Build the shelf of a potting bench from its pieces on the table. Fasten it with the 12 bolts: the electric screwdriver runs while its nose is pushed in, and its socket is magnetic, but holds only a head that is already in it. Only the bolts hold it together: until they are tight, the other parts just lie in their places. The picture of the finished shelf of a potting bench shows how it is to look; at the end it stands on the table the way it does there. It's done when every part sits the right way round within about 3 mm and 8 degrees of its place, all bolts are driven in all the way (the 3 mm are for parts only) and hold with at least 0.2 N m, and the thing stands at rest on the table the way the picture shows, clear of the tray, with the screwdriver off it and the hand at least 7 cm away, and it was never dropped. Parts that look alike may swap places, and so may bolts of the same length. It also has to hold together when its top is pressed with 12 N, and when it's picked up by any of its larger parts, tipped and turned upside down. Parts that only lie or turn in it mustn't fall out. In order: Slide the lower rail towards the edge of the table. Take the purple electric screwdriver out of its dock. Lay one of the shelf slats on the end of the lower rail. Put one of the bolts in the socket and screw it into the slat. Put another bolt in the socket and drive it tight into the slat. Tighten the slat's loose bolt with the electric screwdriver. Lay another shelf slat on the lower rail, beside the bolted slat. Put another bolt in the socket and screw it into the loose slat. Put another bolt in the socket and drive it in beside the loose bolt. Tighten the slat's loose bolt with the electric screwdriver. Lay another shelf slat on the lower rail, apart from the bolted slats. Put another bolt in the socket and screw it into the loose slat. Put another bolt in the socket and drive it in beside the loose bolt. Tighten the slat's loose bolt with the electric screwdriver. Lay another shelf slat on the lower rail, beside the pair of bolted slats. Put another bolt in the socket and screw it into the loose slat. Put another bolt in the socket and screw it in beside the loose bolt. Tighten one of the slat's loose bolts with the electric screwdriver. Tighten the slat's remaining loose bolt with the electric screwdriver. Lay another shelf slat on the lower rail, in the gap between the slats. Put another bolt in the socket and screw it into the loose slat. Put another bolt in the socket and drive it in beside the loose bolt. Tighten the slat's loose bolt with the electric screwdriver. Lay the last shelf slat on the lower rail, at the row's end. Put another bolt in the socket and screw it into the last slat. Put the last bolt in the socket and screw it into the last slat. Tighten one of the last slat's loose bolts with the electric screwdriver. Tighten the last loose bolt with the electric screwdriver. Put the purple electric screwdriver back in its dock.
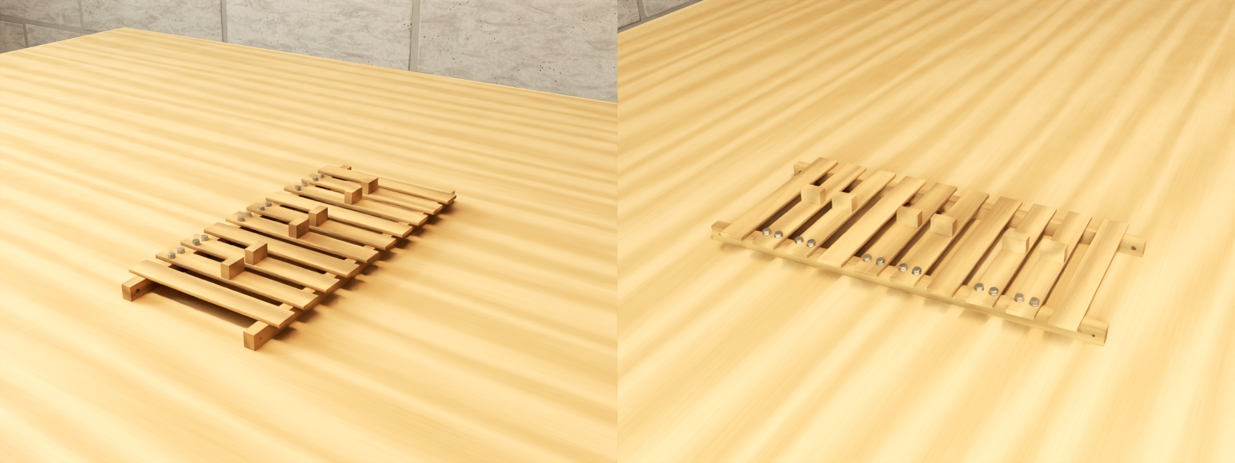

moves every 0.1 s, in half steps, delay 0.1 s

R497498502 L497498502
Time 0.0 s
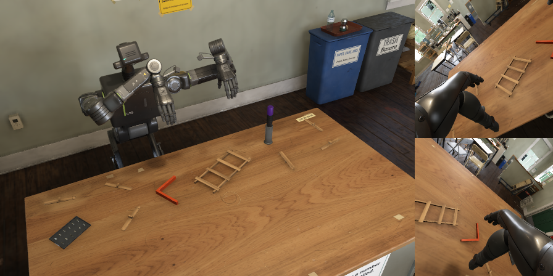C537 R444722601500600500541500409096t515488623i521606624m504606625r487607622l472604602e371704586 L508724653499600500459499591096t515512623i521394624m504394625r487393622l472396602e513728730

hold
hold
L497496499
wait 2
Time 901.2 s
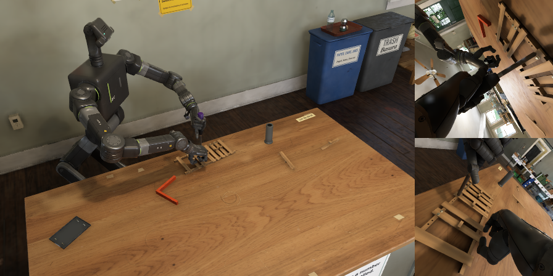C537 R473795601499600501585500553003t518534606i518560607m506543575r490540566l479539559e388728550 L489766633587529459544494590000t563403579i521470572m505473562r489474557l471455574e434755747

hold
hold
hold
hold
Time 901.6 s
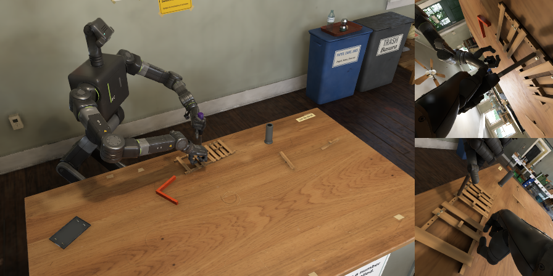C537 R473796601499600501585500553003t518534606i518560607m506543575r490540566l479539559e388728550 L489767633586530459544494590000t563403579i521470572m504473562r489474557l471455574e434754747

hold
hold
hold
hold
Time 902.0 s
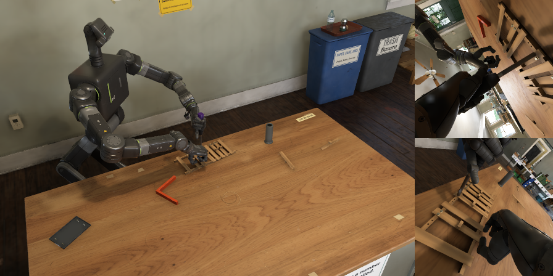C537 R473795601499600501585500553003t518534606i518560607m506543575r490540566l479539559e388728550 L489767633587529459544494590000t563403579i521470572m504473562r489474557l471455574e434754747

hold
hold
hold
hold
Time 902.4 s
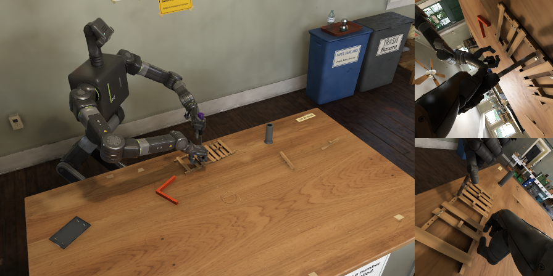C537 R473795601499600501585500553003t518534606i518560607m506543575r490540566l479539559e388728550 L489767633587529459544494590000t563403579i521470572m504473562r489474557l471455574e434755747

hold
hold
hold
hold
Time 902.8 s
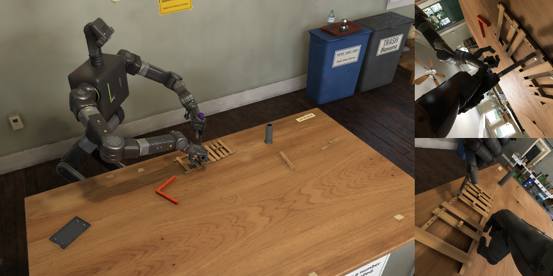C537 R473795601499600501585500553003t518534606i518560607m506543575r490540566l479539559e388728550 L489767633587529459544494590000t563403579i521470572m504473562r489474557l471455574e434755747

hold
hold
Lr500500498
Li500500498
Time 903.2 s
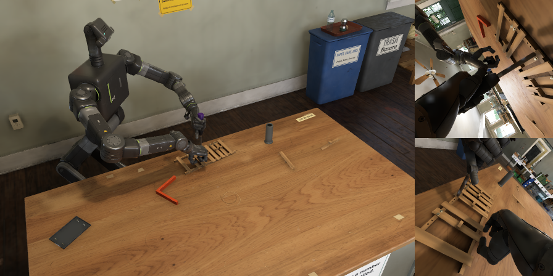C537 R473795601499600501585500553003t518534606i518560607m506543575r490540566l479539559e388728550 L489767633587529460544494590000t562402579i521471572m505473561r489475557l471455574e434755747

hold
hold
hold
L499508503
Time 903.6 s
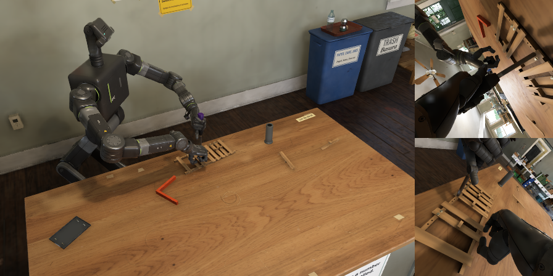C537 R473795601499600501585500553003t518534606i518560607m506543575r490540566l479539559e388728550 L489767633587529459544494590000t563403579i521470572m505473562r489475557l471455574e433755747

L497502502
L495498503
L495496503e498502504
L496494505
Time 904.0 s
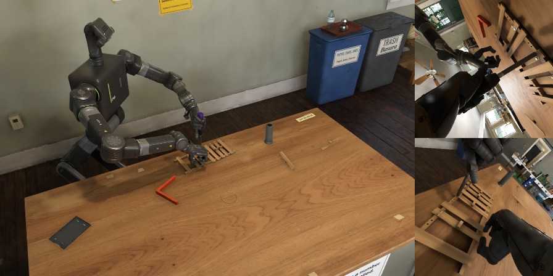C537 R473796601499600501585500553003t518534606i518560607m506543575r490540566l479539559e388728550 L488766633587529460544494590000t563403579i521470572m505473562r489475557l471455574e433755747

L498494504
hold
L499496503
hold
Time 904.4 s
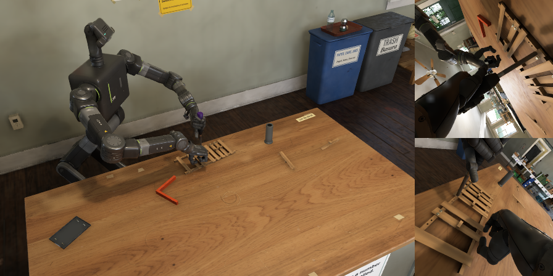C537 R473796601499600501585500553003t518534606i518560607m506543575r490540566l479539559e388728550 L488766634587528460544494590000t563403579i521470572m505473562r489475557l471455574e433755748

hold
hold
hold
hold
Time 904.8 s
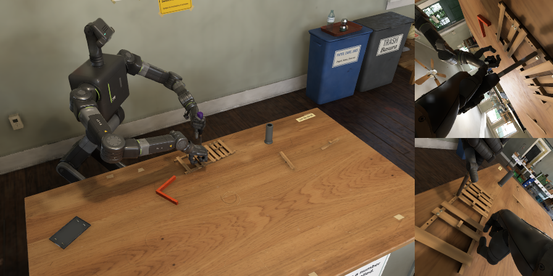C537 R473795601499600501585500553003t518534606i518560607m506543575r490540566l479539559e388728550 L488766634587528460544494590000t563403579i521470572m505473562r489475557l471455574e433755748

hold
hold
hold
hold
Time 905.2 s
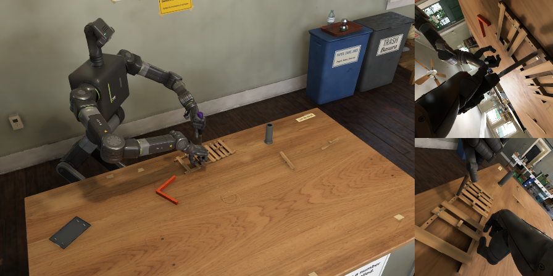C537 R473796601499600501585500553003t518534606i518560607m506543575r490540566l479539559e388728550 L488766634587528460544494590000t563403579i521470572m505473562r489475557l471455574e433755748

hold
hold
L499498498503500501500
L503500494506500503500
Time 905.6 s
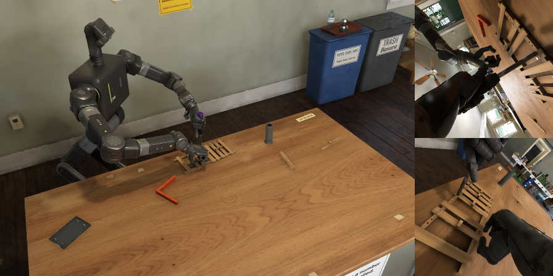C537 R473796601499600501585500553003t518534606i518560607m506543575r490540566l479539559e388728550 L488766634587528460544494590000t563403579i521470572m505473562r489475557l471455574e433755748

L512504484512500509500
L519508477520500514500
L522510471524500518500e548448456
L523514468527500519500
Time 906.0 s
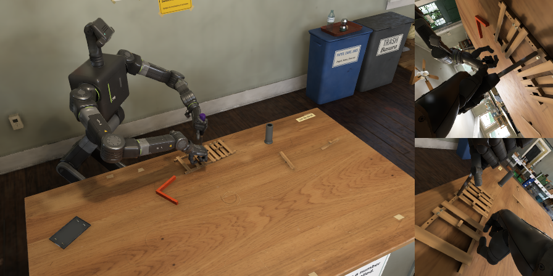C537 R473795601499600501585500553003t518534606i518560607m506543575r490540566l479539559e388728550 L491767631585537463544488589000t563403579i521470572m505473562r489475557l471455574e437751744

L523518468528500521500
L520520470528502521500
L518524471528502521500
L519526473527500519500
